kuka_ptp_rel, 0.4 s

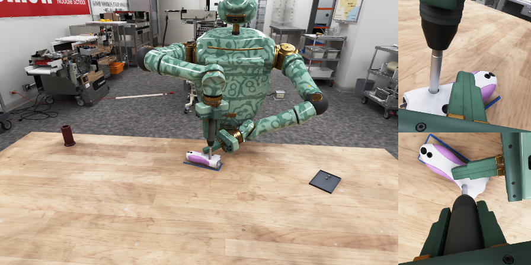R joints 108 24 -100 94 126 -100 69, 518 -91 912, 0 -1 -100, -50 87 0, 32. L joints 76 21 -109 100 -33 -34 -61, 489 -108 820, 49 -84 -23, -87 -50 0, 0. Torso joints 248. Base. Camera 1326 -76 1326, -89 -6 -45, -8 100 1

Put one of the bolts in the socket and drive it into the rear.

R: PTP_REL {A1 -0.10, A2 0.18, A3 -0.02, A4 0.12, A5 -0.14, A6 0.07, A7 -0.07}
R: GRIP(21.9)
